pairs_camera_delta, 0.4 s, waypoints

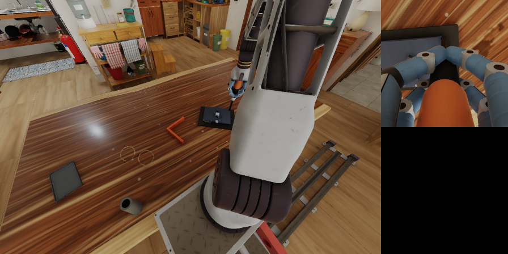R 248 -188 708, 1 64 77, 97 17 -15, 0, tips 20 -4 145, 18 8 146, -18 6 145, -18 -6 146. Base. Head -34 50. Camera 1333, 0 -64 -77

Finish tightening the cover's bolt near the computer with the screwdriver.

position x=+0 y=+5 z=+4 rotation rx=-0.1 ry=+0.1 rz=+0.0 thumb thumb_x=-2 thumb_y=+8 thumb_z=-4 index index_x=+0 index_y=-17 index_z=-8 middle middle_x=+0 middle_y=-15 middle_z=-8 ring ring_x=+0 ring_y=+19 ring_z=-9
